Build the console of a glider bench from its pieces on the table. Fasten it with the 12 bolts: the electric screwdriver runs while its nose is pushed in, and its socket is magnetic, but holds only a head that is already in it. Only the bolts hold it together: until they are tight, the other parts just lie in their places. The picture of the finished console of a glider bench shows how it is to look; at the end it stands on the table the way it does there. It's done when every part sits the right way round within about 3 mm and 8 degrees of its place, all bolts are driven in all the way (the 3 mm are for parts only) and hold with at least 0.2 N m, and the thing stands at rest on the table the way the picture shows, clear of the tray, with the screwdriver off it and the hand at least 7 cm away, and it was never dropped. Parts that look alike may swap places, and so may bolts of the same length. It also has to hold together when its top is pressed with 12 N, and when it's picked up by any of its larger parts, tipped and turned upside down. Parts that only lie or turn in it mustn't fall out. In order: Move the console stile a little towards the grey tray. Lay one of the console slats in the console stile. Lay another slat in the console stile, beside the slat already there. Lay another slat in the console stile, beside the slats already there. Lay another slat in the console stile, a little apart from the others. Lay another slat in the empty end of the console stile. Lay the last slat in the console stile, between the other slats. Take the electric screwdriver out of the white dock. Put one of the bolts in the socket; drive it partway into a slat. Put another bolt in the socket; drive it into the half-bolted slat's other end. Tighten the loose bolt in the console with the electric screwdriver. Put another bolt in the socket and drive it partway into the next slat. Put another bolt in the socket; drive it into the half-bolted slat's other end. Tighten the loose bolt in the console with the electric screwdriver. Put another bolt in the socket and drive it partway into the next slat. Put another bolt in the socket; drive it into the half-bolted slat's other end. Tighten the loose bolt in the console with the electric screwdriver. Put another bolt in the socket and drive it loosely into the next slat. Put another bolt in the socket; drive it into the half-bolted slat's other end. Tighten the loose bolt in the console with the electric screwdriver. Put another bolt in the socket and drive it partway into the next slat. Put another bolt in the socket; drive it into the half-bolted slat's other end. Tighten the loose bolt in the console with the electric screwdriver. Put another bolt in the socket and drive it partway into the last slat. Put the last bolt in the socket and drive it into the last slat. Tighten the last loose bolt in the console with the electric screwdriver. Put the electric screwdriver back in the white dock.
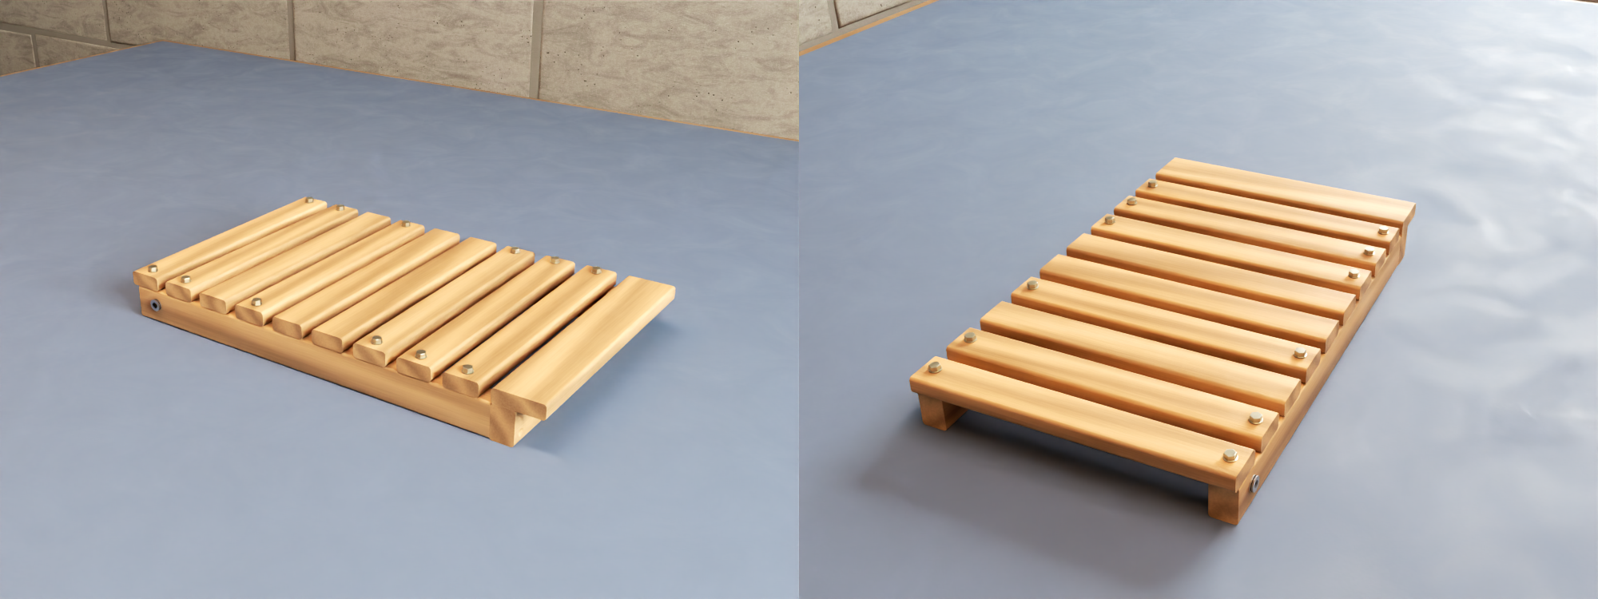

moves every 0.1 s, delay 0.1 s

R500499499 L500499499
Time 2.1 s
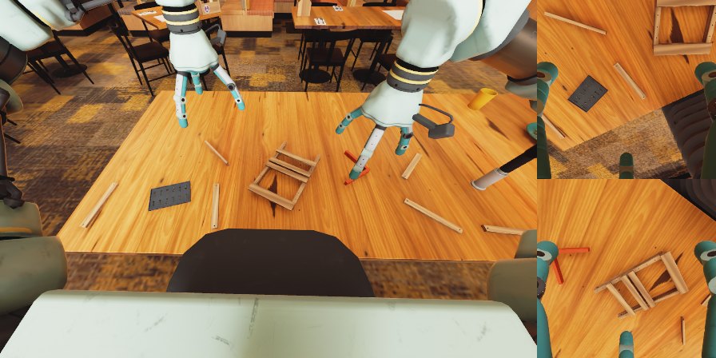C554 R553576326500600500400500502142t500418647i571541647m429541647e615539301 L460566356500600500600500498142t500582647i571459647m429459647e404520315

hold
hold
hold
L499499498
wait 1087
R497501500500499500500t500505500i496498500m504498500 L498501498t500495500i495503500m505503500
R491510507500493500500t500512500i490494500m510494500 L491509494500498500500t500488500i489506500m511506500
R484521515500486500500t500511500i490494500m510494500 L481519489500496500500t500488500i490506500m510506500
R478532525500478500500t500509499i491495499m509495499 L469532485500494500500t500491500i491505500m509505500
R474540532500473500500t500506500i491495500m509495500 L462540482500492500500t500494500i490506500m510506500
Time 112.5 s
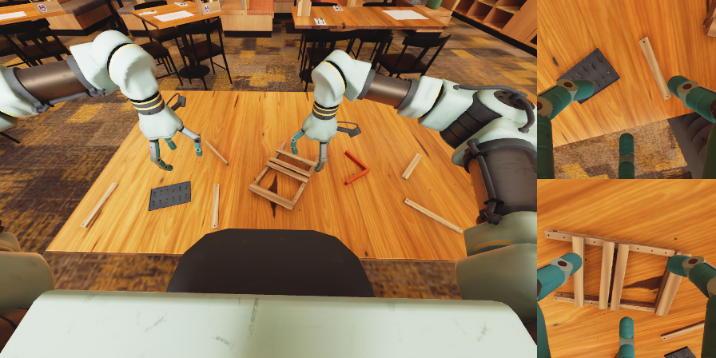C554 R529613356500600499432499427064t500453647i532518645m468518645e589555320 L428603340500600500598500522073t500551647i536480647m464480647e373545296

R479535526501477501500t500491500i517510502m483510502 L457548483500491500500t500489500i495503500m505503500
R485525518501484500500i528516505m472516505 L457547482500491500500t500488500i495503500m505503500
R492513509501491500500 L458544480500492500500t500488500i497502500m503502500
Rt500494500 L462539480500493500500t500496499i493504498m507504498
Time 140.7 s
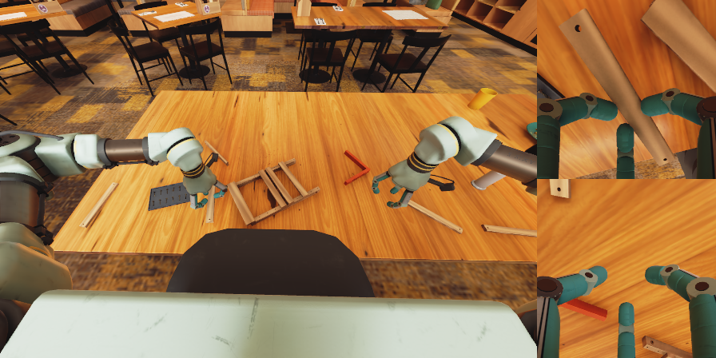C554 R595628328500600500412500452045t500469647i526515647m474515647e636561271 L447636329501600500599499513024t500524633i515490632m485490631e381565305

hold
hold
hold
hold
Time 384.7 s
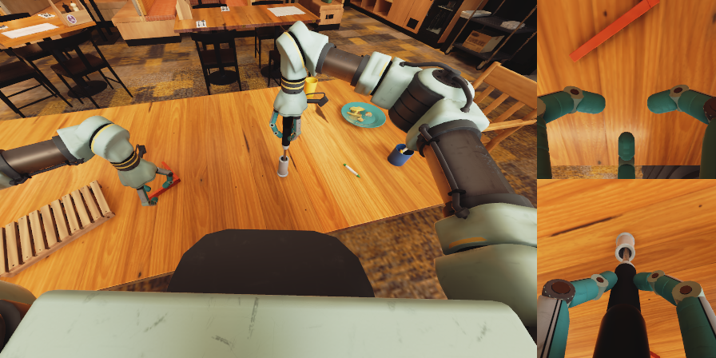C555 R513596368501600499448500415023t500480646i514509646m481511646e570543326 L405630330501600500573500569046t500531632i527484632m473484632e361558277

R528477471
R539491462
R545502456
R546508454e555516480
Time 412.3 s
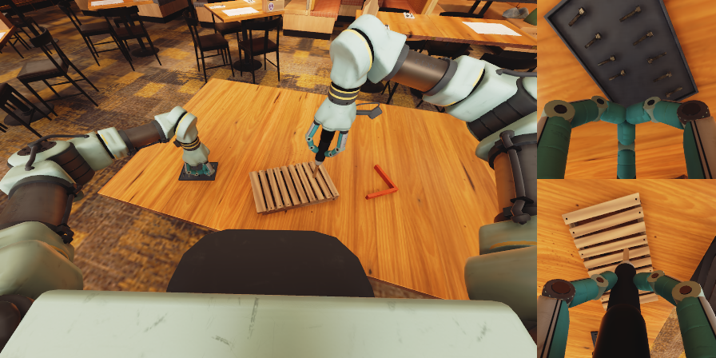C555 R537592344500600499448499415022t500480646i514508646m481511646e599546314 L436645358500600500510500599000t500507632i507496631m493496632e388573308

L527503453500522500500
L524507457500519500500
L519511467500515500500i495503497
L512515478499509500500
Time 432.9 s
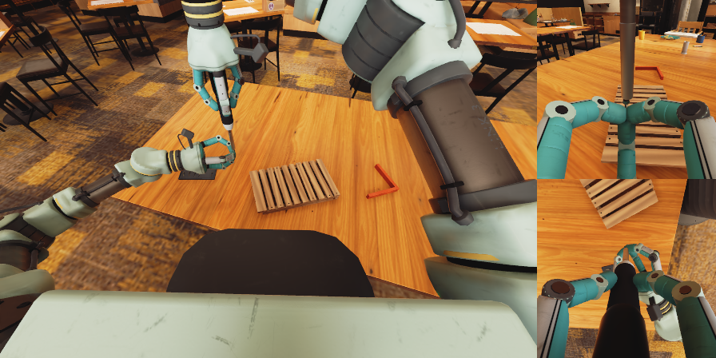C554 R473562347500600501430501428022t500480646i514508646m481511646e536520320 L473601348596510528529450418000t500507632i507496632m493496632e371592277

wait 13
L501499498
hold
hold
hold
L502497498
L502496498
L502495499
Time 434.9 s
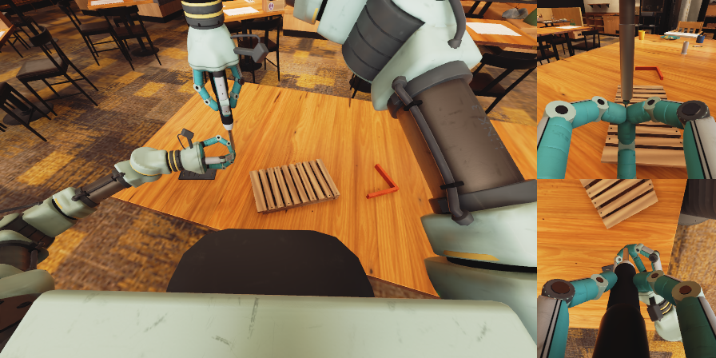C554 R473562347500600501430501428022t500480646i514508646m481511646e536520320 L473601348596510528529450418000t500507632i507496632m493496632e371592277

L501495499
L501495499
L501495499
hold
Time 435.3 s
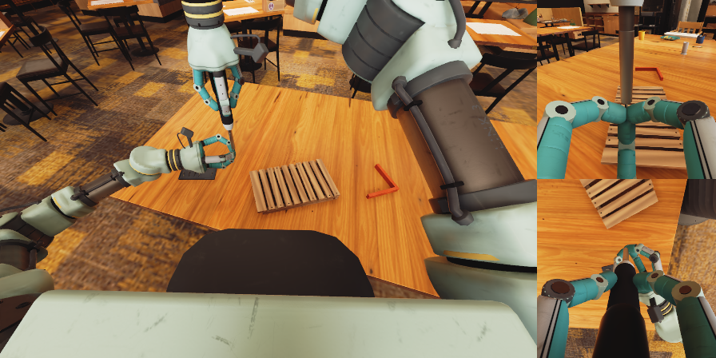C554 R473562347500600501430501428022t500480646i514508646m481511646e536520320 L473600348596510528529450418000t500507632i507496632m493496632e371591278

hold
hold
hold
hold
hold
Rm525483483
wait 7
L502499499
L502500499
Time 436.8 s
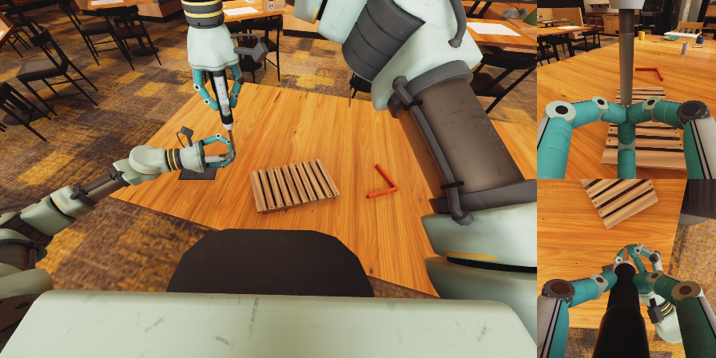C554 R473561347500600502430501428022t500480646i514508646m481511646e536520320 L473600348596510528529450418000t500507632i507495632m493496632e371591278

L501501499t500498499i497503498m504502498
L501502499i498502498m503502498
L500505499
L500507499
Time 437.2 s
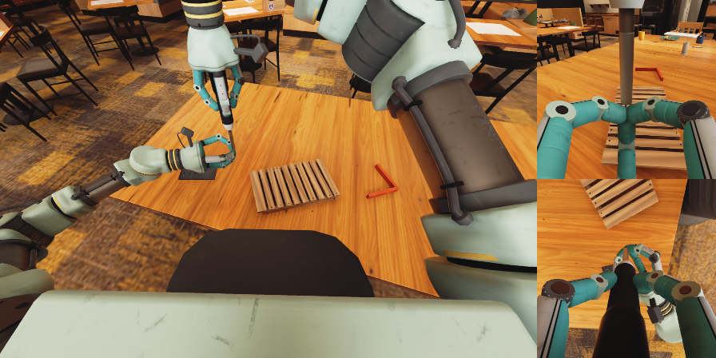C554 R473562347500600502430501428022t500480646i514508646m481511646e536520320 L473600348596510528529451418000t500508632i507496632m493496632e371592278

L501508499i498502498
L501507499t500498499
L501505499i498501499m502501499
Lt500499499
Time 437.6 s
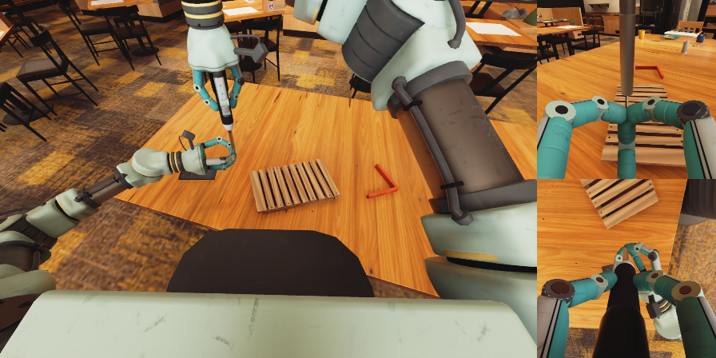C554 R473562347500600501430501428022t500480646i514508646m481511646e536520320 L473604348596510528529450418000t500507632i507496632m493496632e372593277

hold
hold
hold
hold
hold
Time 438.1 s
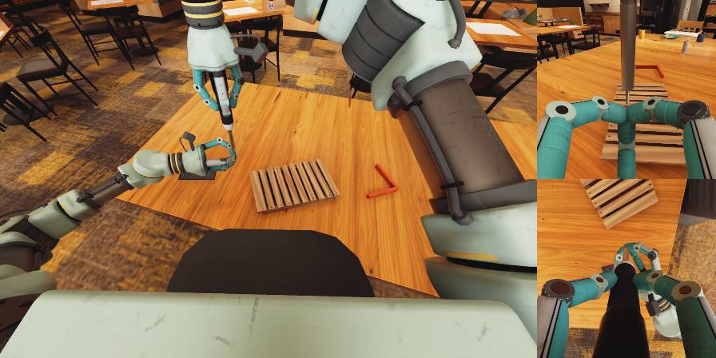C554 R473562347500600501430501428022t500480646i514508646m481511646e536520320 L473604348596510528529450418000t500508632i507496632m493496633e372594277

hold
hold
hold
hold
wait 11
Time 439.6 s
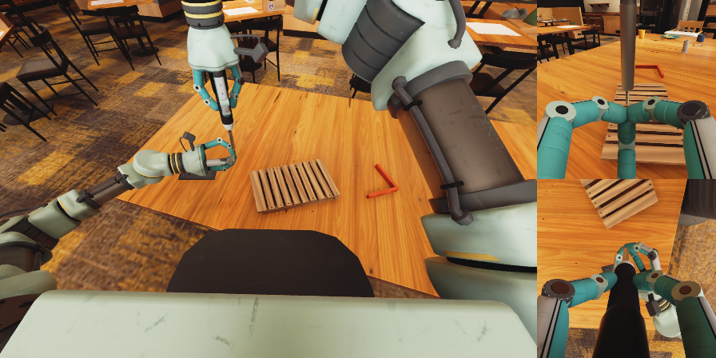C554 R473562347500600501430501428022t500480646i514508646m481511646e536520320 L473604348596510528529450418000t500508632i507496632m493496633e372594277

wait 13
Ri476485483
hold
hold
hold
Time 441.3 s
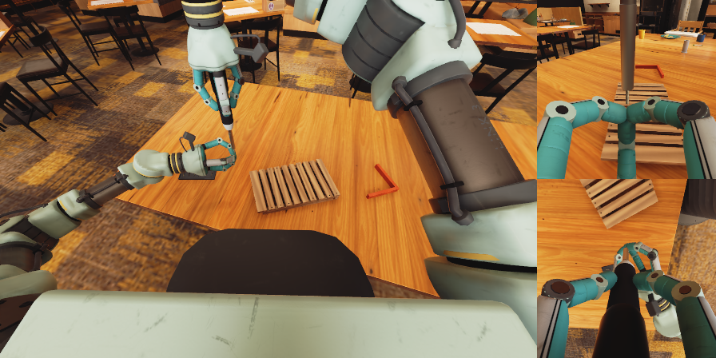C554 R473562347500600501430501428022t500480646i514508646m481511646e536520320 L473604348596510528529450418000t500508632i507496632m493496633e372594277

hold
hold
hold
Ri476486483
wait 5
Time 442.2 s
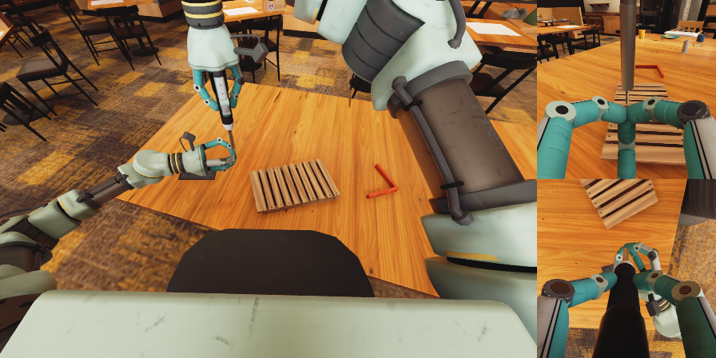C554 R473562347500600501430501428022t500480646i514508646m481511646e536520320 L473604348596510528529450418000t500508632i507496632m493496633e372594277

hold
hold
hold
hold
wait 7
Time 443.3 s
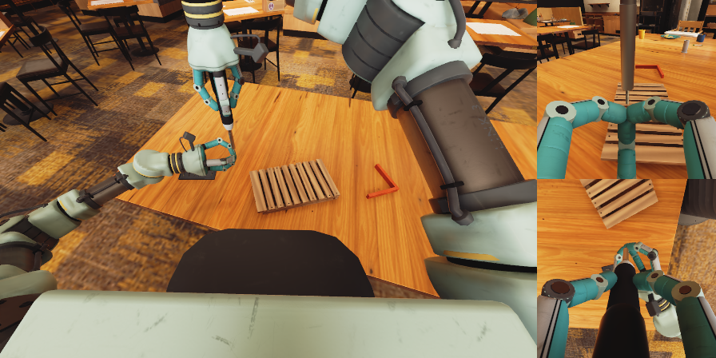C554 R473562347500600501430501428022t500480646i514508646m481511646e536520320 L473604348596510528529450418000t500508632i507496632m493496633e372594277

hold
hold
hold
hold
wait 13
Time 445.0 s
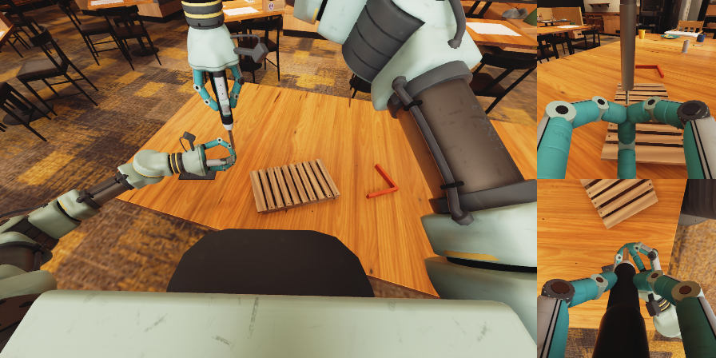C554 R473562347500600501430501428022t500480646i514508646m481511646e536520320 L473604348596510528529450418000t500508632i507496632m493496633e372594277

hold
hold
hold
hold
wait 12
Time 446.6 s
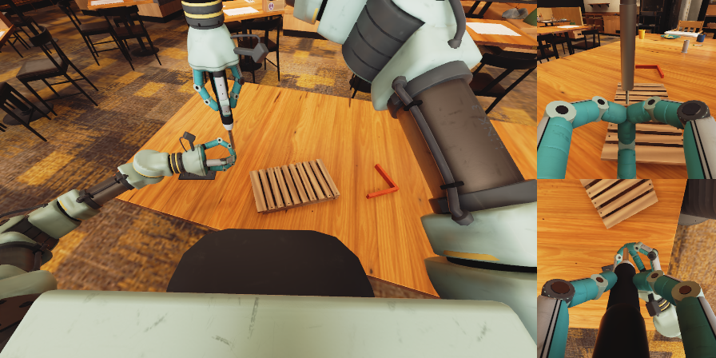C554 R473562347500600501430501428022t500480646i514508646m481511646e536520320 L473604348596510528529450418000t500508632i507496632m493496633e372594277

hold
hold
hold
hold
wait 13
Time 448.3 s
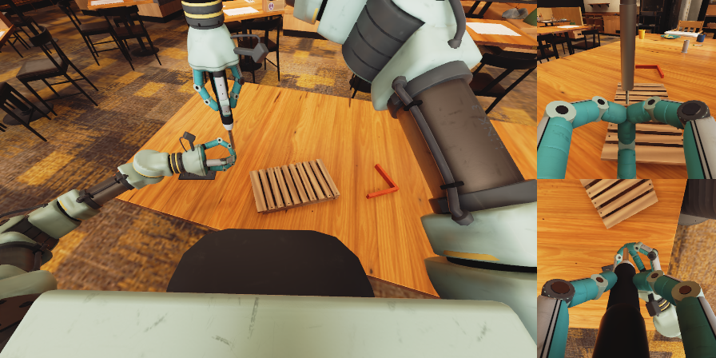C554 R473562347500600501430501428022t500480646i514508646m481511646e536520320 L473604348596510528529450418000t500508632i507496632m493496633e372594277

hold
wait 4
R509497497 L496501497i499501499m501501499
R522495495500499500500 L485505494t500502500i502500500m499499500
R538496493500498500500 L474510496497498507500t500505500i504498500m496498500
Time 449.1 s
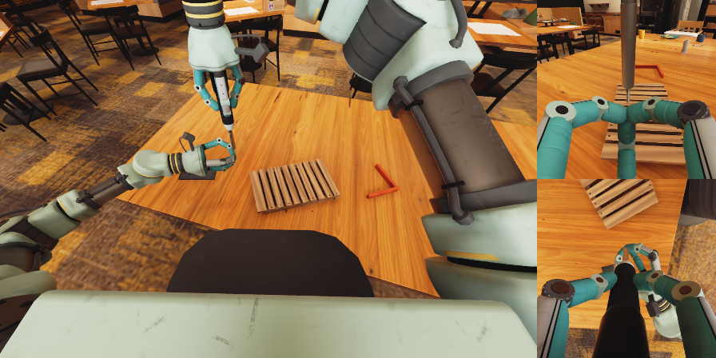C555 R476561346500600501431501428022t500480646i514508646m481511646e539520321 L470605347595510528529450418002t500509632i508496632m492496633e372594276

R551500492500496500500 L467515501492494518500t500506500i505497500m496497500
R558505491500496500500e556511506 L464517508488490528500
R558508491500496500500i477485483 L463519512485488534500m498499500
R556508491500496500500 L463521515484487536500
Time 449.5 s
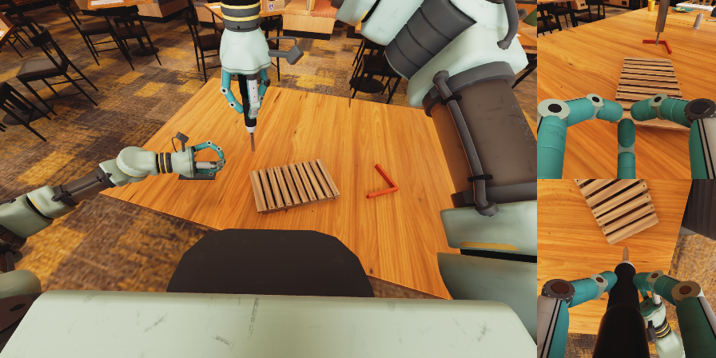C554 R494563344500600502434501425022t500480646i514508646m482511646e557522323 L458612350584542533552453429011t500514632i512493632m488493633e364578276

R557508491500496500500 L464521516484486535500
R562510491499495500500 L467521517484485534500
R567511491499495500500 L471518516483480527500
R570510491500495499500m524483484 L478515514482471516500
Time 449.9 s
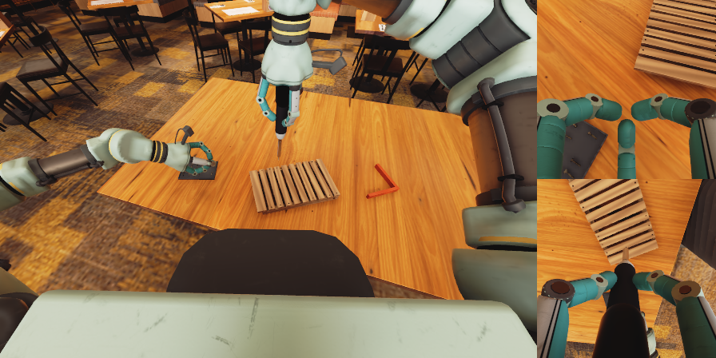C555 R515567342499600502438501421022t500480646i514508646m482511646e577525320 L446621356557574535578463449012t500514632i512493632m488493633e365566283

R570509491500495499500 L483512510483462506500
R569509491500495499500 L487510507483457500500
R568509491500495500500 L488509506484455498500
R568511490500495500500 L489509506483455497500
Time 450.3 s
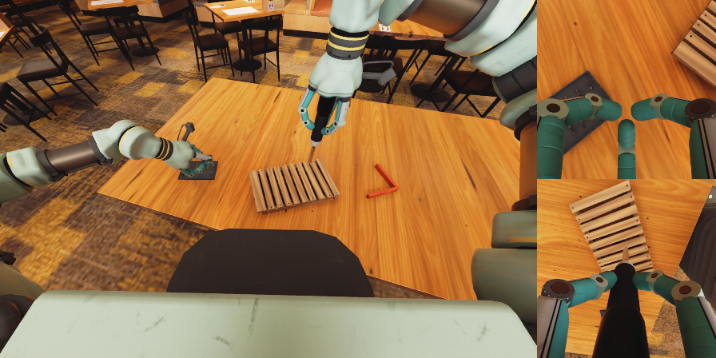C554 R537571339499600502443501418022t500480646i514508646m481511646e598528312 L440625359538583542591459499012t500514632i512493632m488493633e367566286

R565516490500495500500 L490509506483455497500
R562522491500495500500 L490510506483455497500
R550529493500496500500i476486483 L490510507484455497500e517503522
R535535495 L489510507484455497500
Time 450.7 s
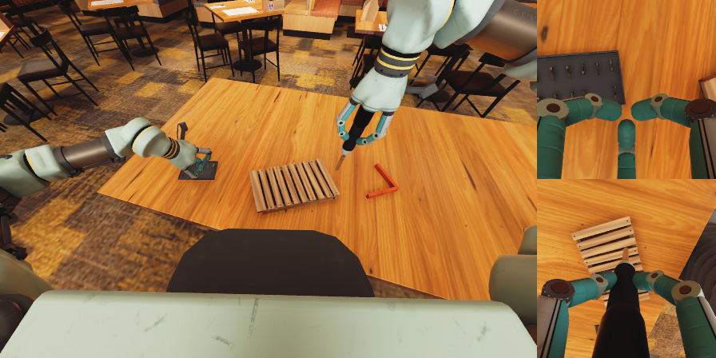C554 R555578337499600502447501415022t500480646i514508646m481511646e615534301 L436629361522589540580460545012t500514632i512493632m488493633e370568292

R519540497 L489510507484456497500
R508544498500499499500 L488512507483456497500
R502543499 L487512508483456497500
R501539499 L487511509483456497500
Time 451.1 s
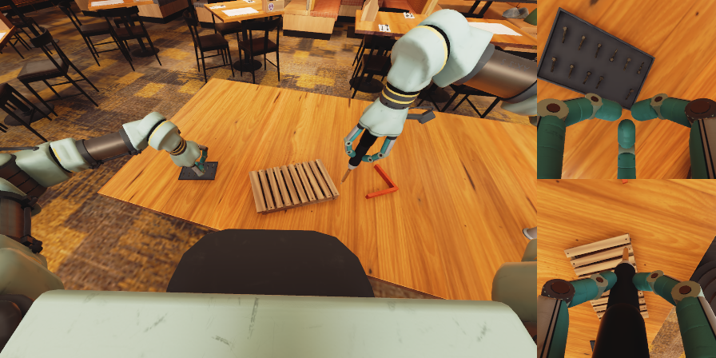C554 R560593337500600502448501414022t500480646i514508646m481511646e619543298 L432634364507595529544471585012t500514632i512493632m488493633e376570299

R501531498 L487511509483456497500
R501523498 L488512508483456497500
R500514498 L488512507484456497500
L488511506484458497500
